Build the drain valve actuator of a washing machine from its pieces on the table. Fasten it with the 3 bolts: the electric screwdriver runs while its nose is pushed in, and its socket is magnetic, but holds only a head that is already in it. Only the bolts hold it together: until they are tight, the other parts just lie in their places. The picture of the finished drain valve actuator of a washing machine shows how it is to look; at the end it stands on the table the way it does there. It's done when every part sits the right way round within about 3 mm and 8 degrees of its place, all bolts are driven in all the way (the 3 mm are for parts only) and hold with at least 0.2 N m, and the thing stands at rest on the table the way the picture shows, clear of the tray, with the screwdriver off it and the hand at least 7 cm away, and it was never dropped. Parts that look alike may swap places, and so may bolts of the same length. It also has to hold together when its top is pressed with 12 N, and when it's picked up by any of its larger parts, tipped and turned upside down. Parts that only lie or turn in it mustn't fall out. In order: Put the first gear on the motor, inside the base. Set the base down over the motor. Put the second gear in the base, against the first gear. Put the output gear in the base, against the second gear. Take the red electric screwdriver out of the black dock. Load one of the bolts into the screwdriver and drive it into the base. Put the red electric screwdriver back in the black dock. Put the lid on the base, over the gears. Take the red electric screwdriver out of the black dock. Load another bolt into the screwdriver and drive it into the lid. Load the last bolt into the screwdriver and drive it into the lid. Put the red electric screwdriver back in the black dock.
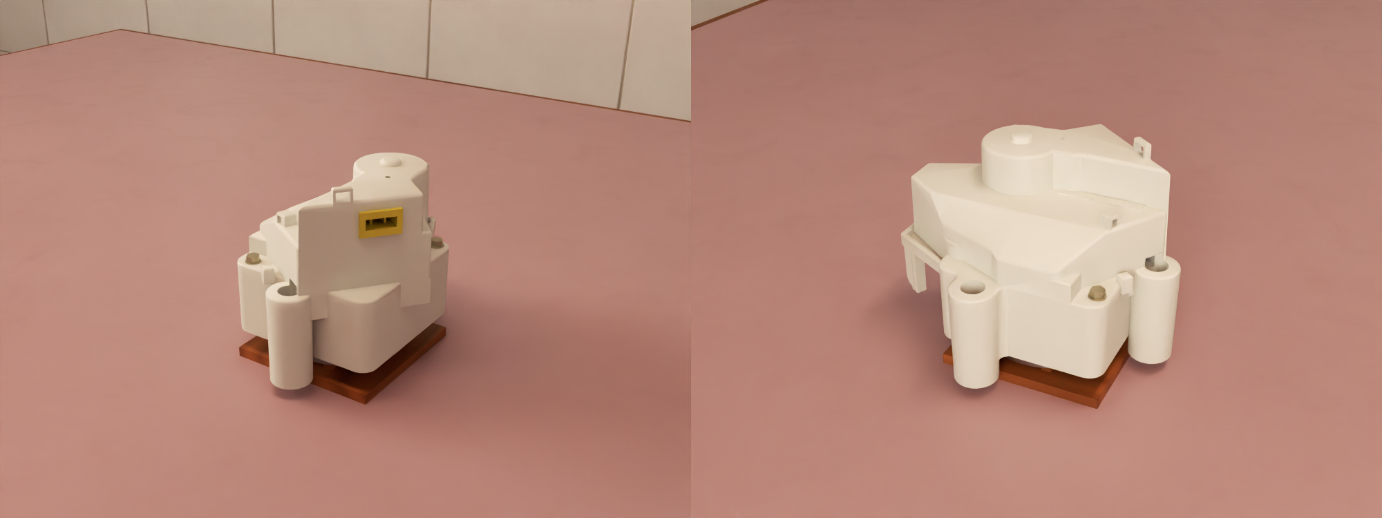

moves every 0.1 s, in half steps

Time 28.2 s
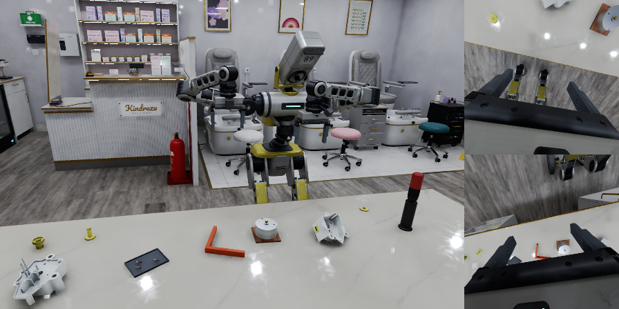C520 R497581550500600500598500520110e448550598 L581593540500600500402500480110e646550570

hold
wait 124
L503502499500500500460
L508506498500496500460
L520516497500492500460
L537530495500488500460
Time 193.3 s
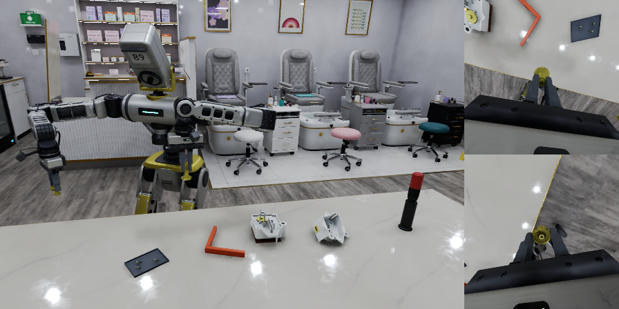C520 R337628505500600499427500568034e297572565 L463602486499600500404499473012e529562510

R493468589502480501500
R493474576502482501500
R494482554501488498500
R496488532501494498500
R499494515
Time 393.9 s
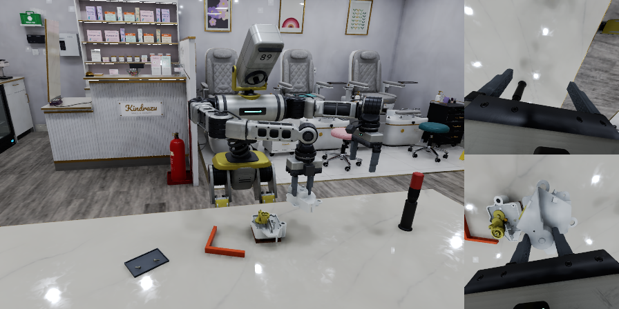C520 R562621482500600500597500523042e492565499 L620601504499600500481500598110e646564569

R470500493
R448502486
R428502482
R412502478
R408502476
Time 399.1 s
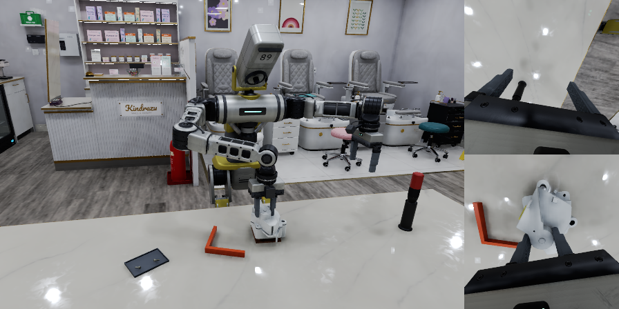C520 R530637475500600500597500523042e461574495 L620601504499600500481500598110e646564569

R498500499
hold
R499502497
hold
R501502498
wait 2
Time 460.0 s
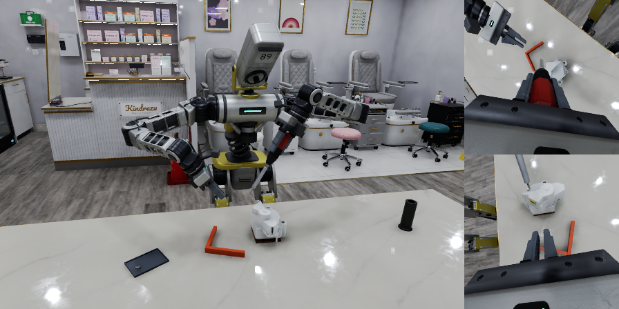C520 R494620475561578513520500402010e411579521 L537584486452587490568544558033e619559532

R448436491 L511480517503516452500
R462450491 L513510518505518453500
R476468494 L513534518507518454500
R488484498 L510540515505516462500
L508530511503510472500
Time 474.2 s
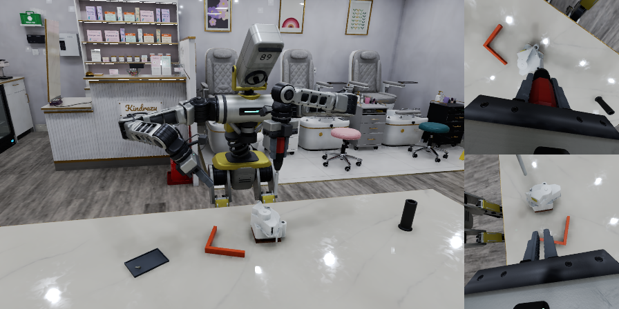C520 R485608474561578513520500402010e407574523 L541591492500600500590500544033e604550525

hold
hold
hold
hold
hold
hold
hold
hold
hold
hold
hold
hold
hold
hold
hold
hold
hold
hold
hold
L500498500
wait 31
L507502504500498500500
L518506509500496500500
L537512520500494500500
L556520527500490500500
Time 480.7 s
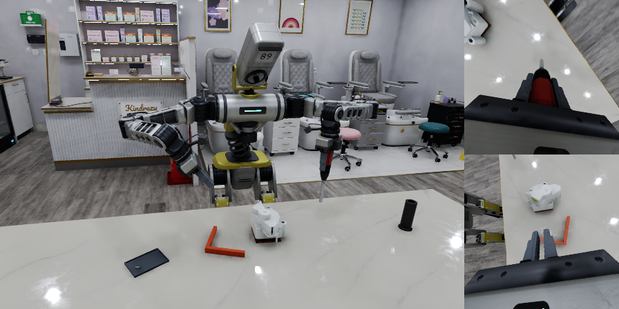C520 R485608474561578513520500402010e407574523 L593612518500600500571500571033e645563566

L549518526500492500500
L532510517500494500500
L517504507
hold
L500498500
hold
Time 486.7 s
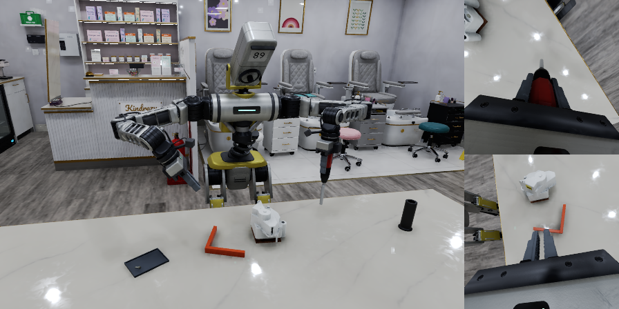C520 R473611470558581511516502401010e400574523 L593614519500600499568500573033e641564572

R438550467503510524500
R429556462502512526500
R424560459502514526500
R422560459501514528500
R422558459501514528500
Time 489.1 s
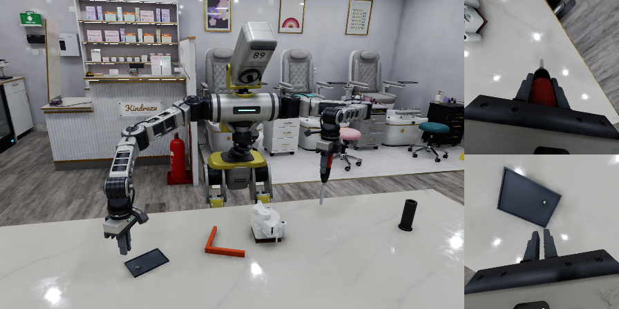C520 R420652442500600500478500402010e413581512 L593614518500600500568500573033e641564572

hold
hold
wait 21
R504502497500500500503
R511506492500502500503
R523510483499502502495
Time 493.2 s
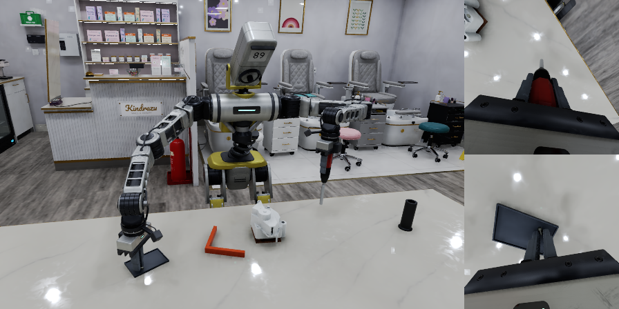C520 R432660434500600500475500403008e428586504 L593614518500600500568500573033e641564572

R500508500
R502504501
hold
R500504500500500500497
hold
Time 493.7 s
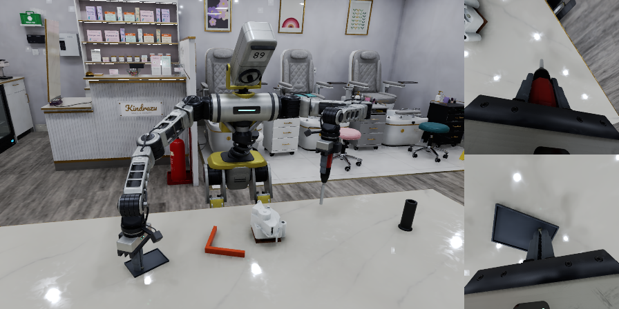C520 R432661434500600500475500403003e429586504 L593614519500600499568501573033e641564572

R500504500500500500497
hold
R502498501
R502488501500500500504
R499478502
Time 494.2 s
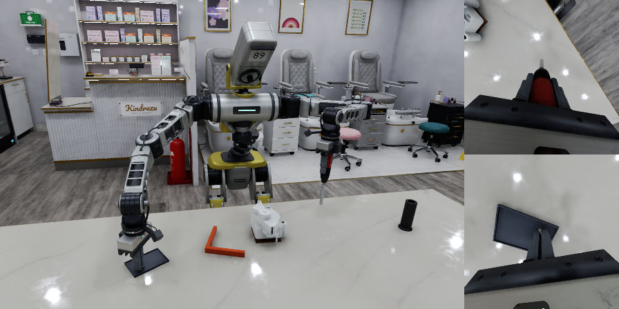C520 R432659434500600500475500403003e428586504 L593614518500600500568500573033e641564572

R497472501
R500476500
hold
hold
hold
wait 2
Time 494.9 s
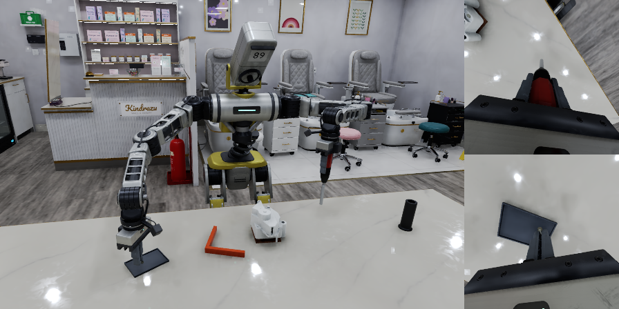C520 R432656434500600500475500403003e426584504 L593614518500600500568500573033e641564572

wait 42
R500496500500500500490 L496494498
R502486501 L489488494499500502500
R509478505499498497500 L479476489499502506500
R526480516500494491500 L461460479498502512500
R547482532504490484500 L445446471496502516500
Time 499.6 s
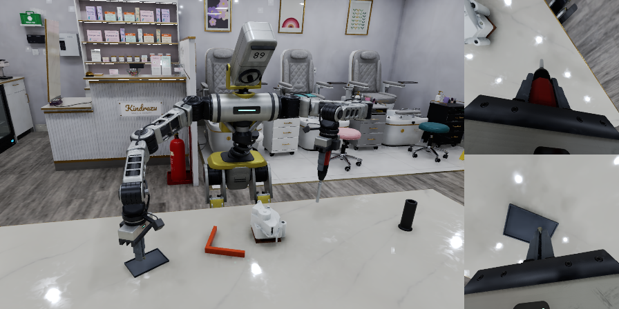C520 R435652436503600500477500403003e422583506 L588610516495600499569504572033e640563568

R566486547505486478500 L436434463495502518500
R581486557503482472500 L427432459496504520500
R587486562503480470500e463500528 L417438456494504524500
R587484562503482470500 L410452452493504526500
R587486562503482470500 L405468449494504528500
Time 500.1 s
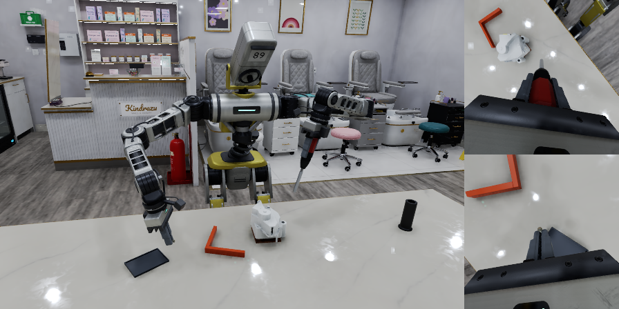C520 R453648449523597504492506401003e412583513 L569595506477597495569520570033e633560553

R590484561501482469500 L404484446494504528500
R591484560499482468500 L403498444491504529500e464512449
R588482561497482467500e486510518 L402512445491504529500
R588482561496482469500 L404520446492502528500
R582478555495484470500 L410522447492502528500
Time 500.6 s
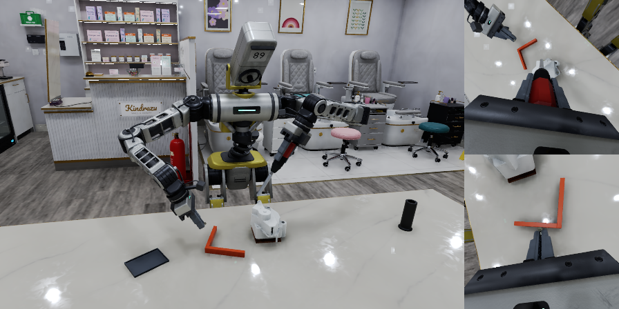C520 R477643466549587509511505401003e408585518 L543593491452587491563541565033e623563538

R570482547497488476500 L423526454492502523500
R557476533498492483500 L437522464492502519500
R545468522 L458516477495502513500
R532468512499498497500 L477508488498502508500
R524474506 L491502495498500504500
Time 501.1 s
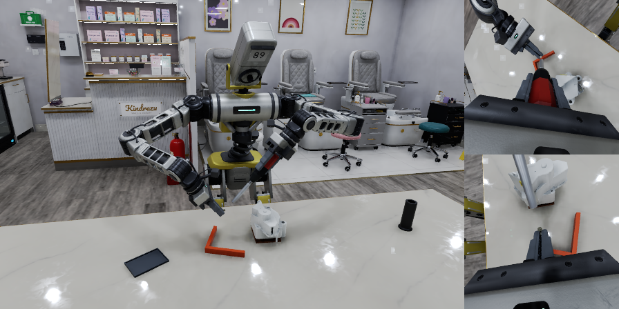C520 R494636476561578512519500402003e408587518 L525599481437577488556555562033e615570531

R517480502501500498500 L498500499
R512484502
R510490503
hold
R500498500
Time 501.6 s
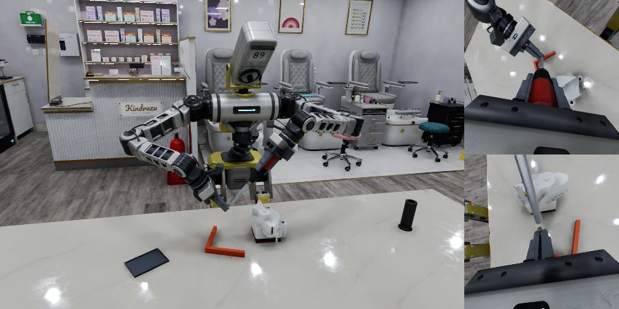C520 R498633476562578512519500402003e409586517 L524599481437577488556556562033e615571531

hold
hold
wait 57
R505496498
R510492498
R512490499
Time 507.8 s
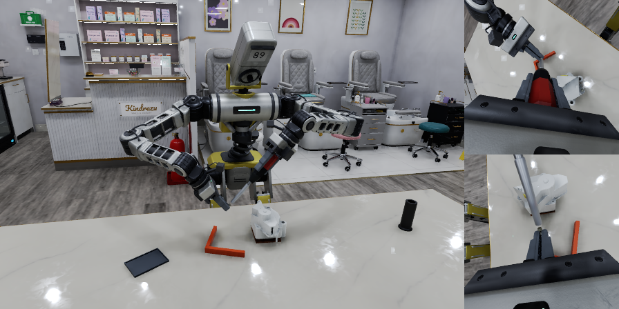C520 R498632476562578512519500402003e410586516 L525599481437577488556556562033e615571531

R509490500
R506492501
R504494500
R506494501
R506492501
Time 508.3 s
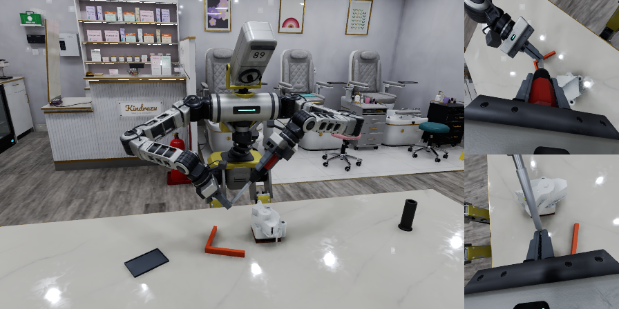C520 R500630476561578512519500402003e411586516 L525599481437577488556556562033e615570531

R508492502
R508490502
R508490502
R510490503
R510488503
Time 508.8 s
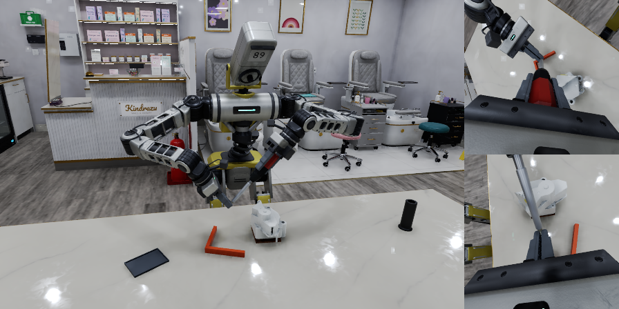C520 R500629476561579512519500402003e411586515 L525598481437577488556556562033e615570531

R510488503
R508490502
hold
hold
hold
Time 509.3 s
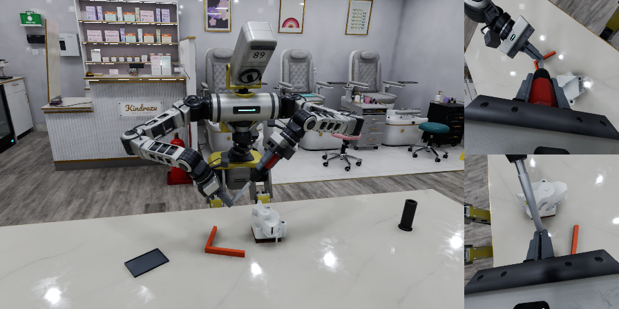C520 R501628476561579512519500402003e411585515 L525598481437577488556556562033e615570532

R502498501
R498502499
R498502499
hold
hold
hold
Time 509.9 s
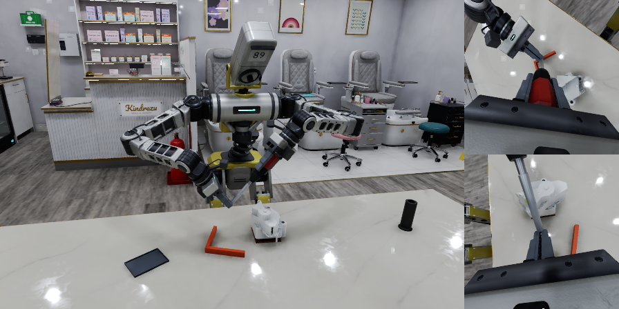C520 R501629476561578512519500402003e411586515 L525599481437577487556556562033e615570531

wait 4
R502500501500500500521
hold
R502498501
hold
R496504500
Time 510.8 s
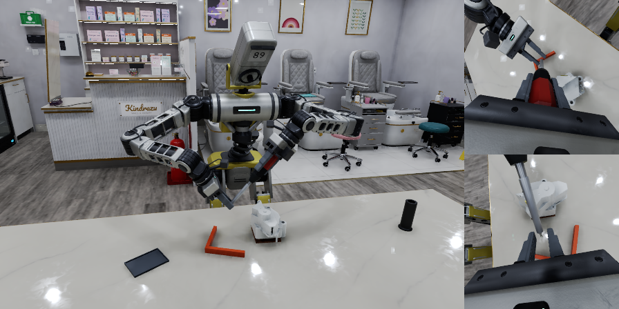C520 R501629476561578512519500402024e411586515 L525599481437577488556556562033e615571531

R489512499
R486518497
R484522496
R483520498
hold
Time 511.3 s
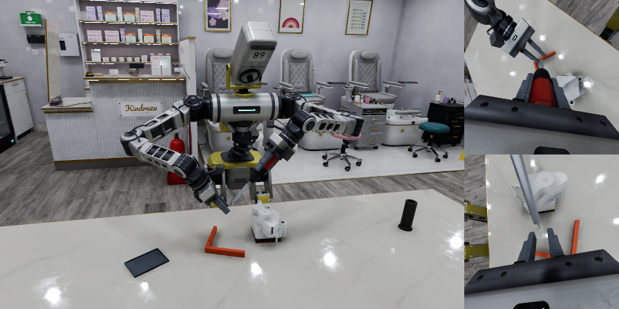C520 R497633475561578512519500402024e410587517 L525599481437577488556556562033e615571531

hold
hold
hold
R500500500
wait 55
R500500500498500499486
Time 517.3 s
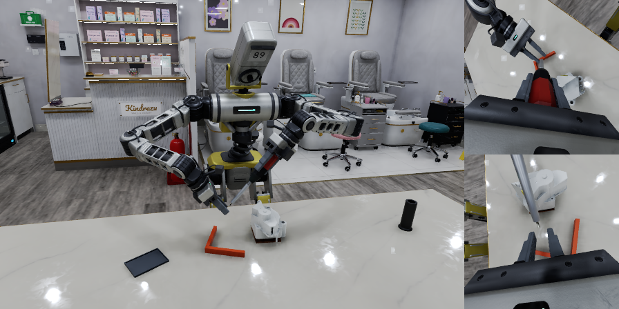C520 R497634475561578512519500402024e410587517 L525599481437577488556556562033e615571531

R496494500 L505492503
R488486498500500500500 L512484504
R475468496 L516476500505496496500
R464454495 L516472495509492487500
R454448501496496507500 L507476488514484478500
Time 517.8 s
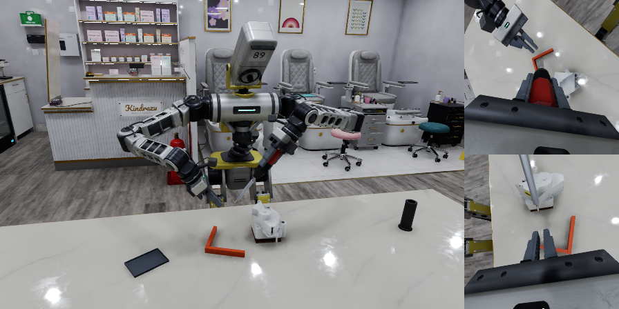C520 R491626475561579512520499402009e407584519 L528594480443581489556549567033e615567531

R450446512492492514500 L498486483518478471500
R453454520489488521500 L493490478520476467500
R456464527486486526500 L493492478519474465500
R462470529485484528500 L493490478516472466500
R463470530488484527500 L493488478513472466500
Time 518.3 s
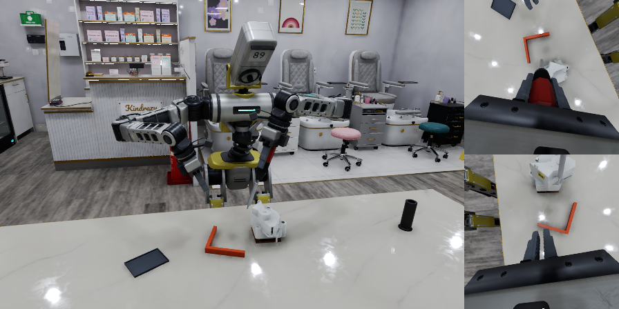C520 R479615481541591507532493406009e401575522 L526592475474596494548518586033e599553522

R462470529488484527500 L493488478512472465500
R462470529489482528500 L492488480511474467500
R462470529491482529500 L495490484508478472500
R462470529492482528500 L498494487503486481500
R463470530492482528500 L498496495501492489500
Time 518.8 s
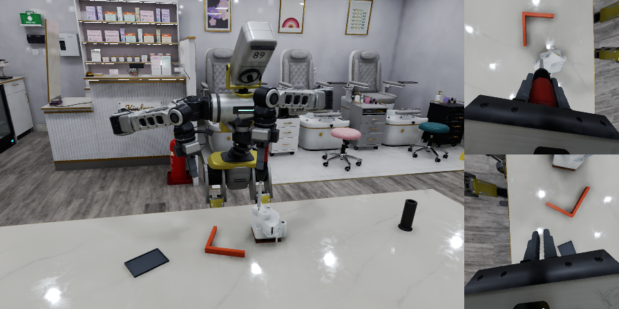C520 R468607489515599503549495413009e400570523 L525590470499600499533501595033e580546518

R466470530493484526500
R473476522496486520500
R481484515499490515500
R491492509500496509500
hold
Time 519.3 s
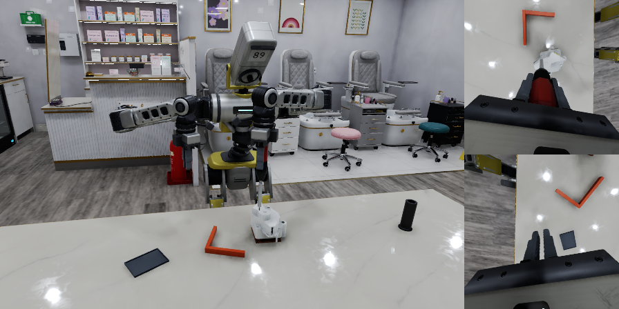C520 R463602493500600500557500418009e400567523 L525590470500600500532500595033e578545518

hold
R500500500
hold
hold
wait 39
L500504500
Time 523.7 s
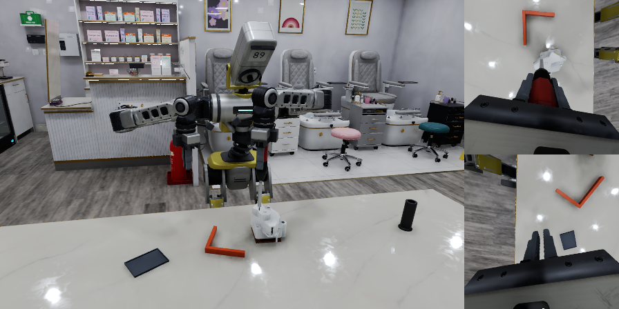C520 R463602493500600500557500418009e400567523 L525590470500600500532500595033e578545518

L499512497
L497530496
L498546499
L500550500
L500542500
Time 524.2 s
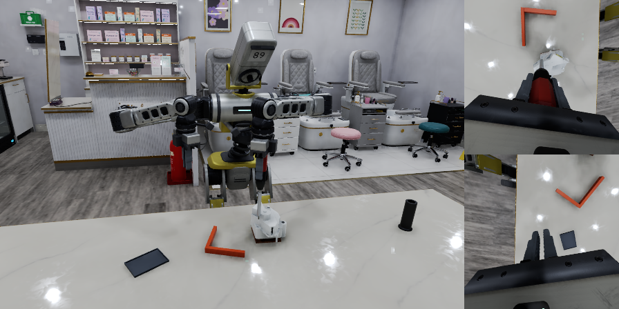C520 R463602493500600500557500418009e400567523 L525600470500600499532500595033e579550517

L501532503
L503522504
L503514504
L502510501
L500506500
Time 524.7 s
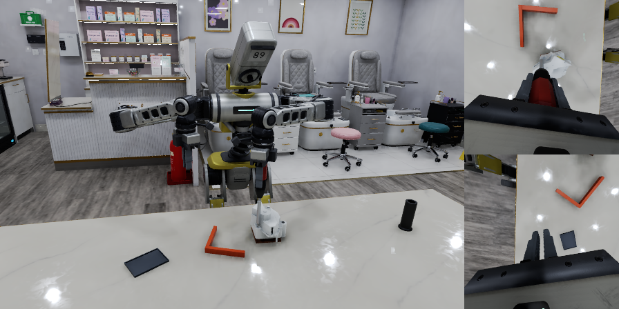C520 R463602493500600500557500418009e400567523 L525606470500600499532501595033e581553516

L500504500
L502504501
hold
hold
hold
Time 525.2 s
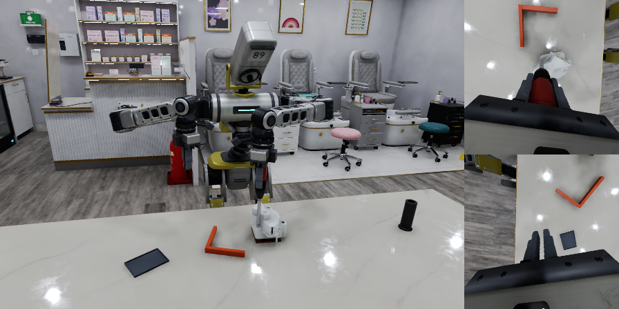C520 R463602493500600500557500418009e400567523 L525607470500600499532501595033e581553516

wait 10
L504502500
L503502499
L501502498
L498502499
hold
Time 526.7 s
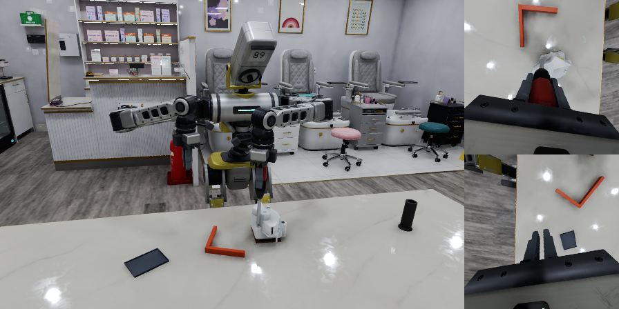C520 R463602493500600500557500418009e400567523 L525607470500600500532500595033e580553516

L499502502
L498502504
L500502504
L501500503
hold
